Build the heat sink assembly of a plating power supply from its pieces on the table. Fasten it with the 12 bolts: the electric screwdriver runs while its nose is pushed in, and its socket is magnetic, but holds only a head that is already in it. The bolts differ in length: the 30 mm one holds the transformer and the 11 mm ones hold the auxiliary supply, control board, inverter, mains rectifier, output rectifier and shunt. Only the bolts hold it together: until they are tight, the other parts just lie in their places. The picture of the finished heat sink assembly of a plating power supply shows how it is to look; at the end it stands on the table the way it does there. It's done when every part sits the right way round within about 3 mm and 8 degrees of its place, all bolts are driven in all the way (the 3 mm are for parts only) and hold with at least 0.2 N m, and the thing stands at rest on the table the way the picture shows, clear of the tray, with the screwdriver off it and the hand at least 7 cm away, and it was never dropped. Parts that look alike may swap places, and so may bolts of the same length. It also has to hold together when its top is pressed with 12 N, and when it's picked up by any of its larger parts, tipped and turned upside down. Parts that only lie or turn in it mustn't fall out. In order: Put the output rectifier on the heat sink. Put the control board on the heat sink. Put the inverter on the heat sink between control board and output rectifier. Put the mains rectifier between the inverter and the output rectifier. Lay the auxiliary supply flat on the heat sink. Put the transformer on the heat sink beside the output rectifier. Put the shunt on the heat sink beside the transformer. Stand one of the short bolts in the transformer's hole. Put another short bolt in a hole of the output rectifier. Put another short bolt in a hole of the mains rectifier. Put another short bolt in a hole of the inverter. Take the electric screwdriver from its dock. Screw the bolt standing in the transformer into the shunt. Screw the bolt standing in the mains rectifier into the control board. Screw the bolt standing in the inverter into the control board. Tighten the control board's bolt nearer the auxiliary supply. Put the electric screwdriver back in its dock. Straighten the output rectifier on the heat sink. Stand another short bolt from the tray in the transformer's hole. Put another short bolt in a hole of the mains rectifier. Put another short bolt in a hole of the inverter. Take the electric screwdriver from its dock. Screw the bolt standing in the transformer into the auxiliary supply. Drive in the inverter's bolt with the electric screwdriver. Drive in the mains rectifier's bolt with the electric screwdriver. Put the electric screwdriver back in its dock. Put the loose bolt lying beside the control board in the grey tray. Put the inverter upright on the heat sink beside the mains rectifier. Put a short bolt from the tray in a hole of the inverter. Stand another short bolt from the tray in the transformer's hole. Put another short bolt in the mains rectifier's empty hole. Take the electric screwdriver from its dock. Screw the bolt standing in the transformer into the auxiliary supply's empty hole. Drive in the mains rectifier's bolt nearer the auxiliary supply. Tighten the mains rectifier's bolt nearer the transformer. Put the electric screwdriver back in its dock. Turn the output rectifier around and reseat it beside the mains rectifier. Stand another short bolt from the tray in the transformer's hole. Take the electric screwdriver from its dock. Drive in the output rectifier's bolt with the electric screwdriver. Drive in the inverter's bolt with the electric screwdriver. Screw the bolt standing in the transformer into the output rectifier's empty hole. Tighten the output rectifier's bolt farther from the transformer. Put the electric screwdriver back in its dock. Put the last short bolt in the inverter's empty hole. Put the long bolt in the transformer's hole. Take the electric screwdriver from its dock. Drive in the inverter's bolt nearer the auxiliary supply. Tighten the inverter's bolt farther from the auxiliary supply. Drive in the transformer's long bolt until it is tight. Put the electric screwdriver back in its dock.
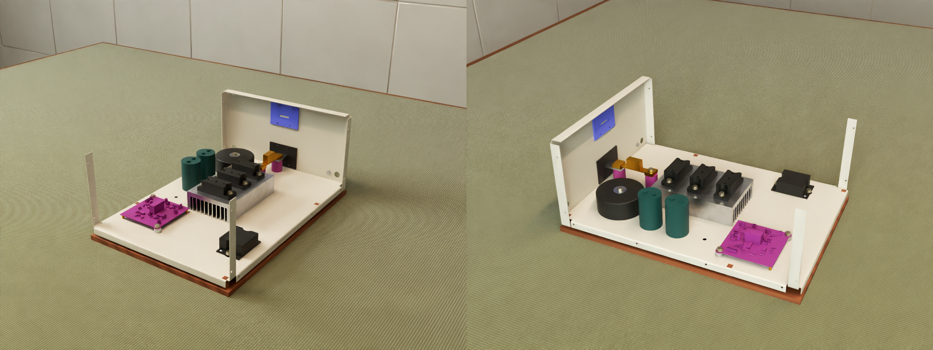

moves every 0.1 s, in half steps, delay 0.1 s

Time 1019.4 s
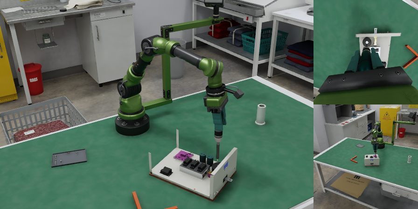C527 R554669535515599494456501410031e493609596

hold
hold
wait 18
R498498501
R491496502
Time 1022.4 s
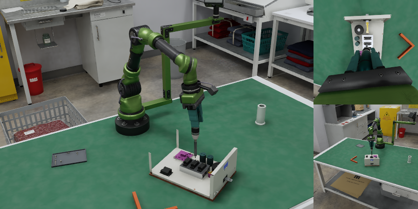C527 R530666536515599494456501410032e480600604

R413502503
R412512501
R414520501
R424524502
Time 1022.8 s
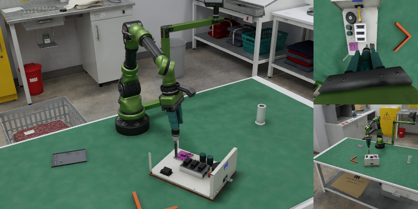C527 R512668537515599494456501410032e473596610

R435524501
R453522503
R468516501
R485508502
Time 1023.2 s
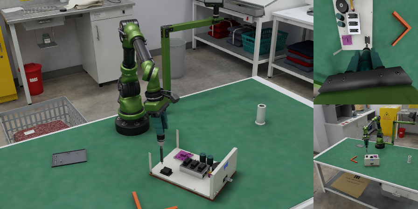C527 R499673537514599494456501410031e469595612

R494502500
hold
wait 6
R500500500
R502504499
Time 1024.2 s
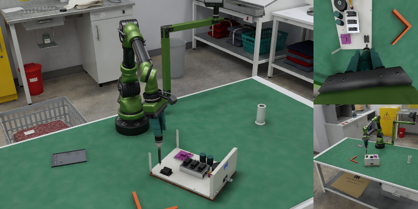C527 R498674537514599494456501410031e469595612

R503510497
R505514497
R507516498
R507514498
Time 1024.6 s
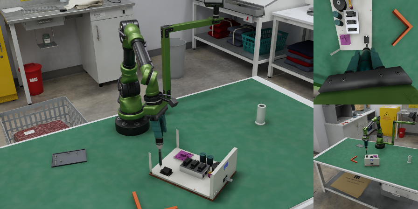C527 R499677537514599494456501410031e469595611

R505510497
hold
hold
hold
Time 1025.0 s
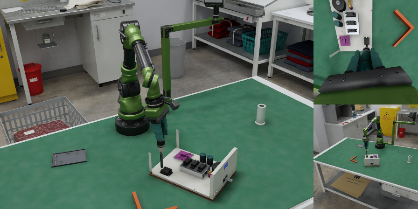C527 R500679536514599494456501410031e470596610

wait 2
R498500499
R498504499
R499506502
R499506502
R500504500
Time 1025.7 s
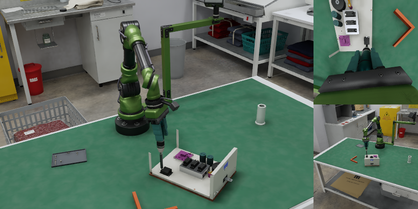C527 R500680536514599494456501410031e470596610

R500504500
R500504500
R500504500
hold
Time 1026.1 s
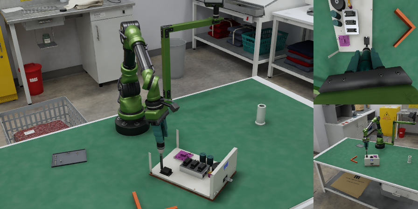C527 R500681536514599494456501410031e470596609

hold
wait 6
R500502500
R500504500
hold
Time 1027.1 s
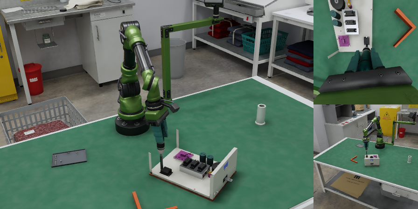C527 R500682536514599494456501410031e470596609

hold
hold
R500500500
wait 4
Re510500503
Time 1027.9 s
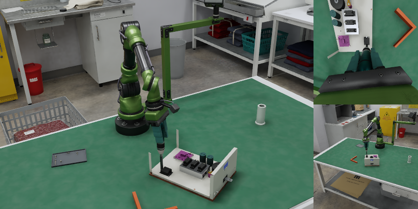C527 R500682536514599494456501410031e470596609

hold
R500502500
hold
R501502498
